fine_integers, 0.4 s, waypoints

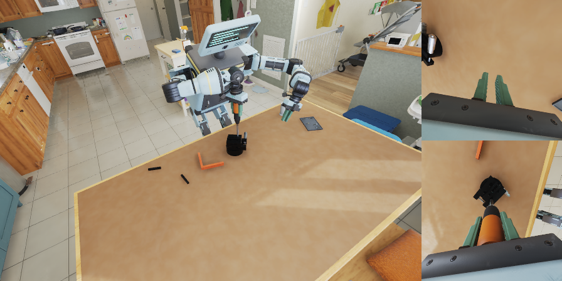R 478 -126 1022, 0 1 -100, -97 -25 0, 36. L 524 205 861, -1 -46 -89, 23 86 -45, 16. Base. Camera 1266 -673 1617, -70 33 -63, 50 86 -11
47821,-12620,102160,-24745,19257,8,3605,52387,20473,86118,3522,29886,-7317,1629,0,0,0

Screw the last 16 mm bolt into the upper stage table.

47761,-12643,102187,-24758,19221,13,2603,53574,26909,84374,11130,27825,-4743,1629,4,0,0
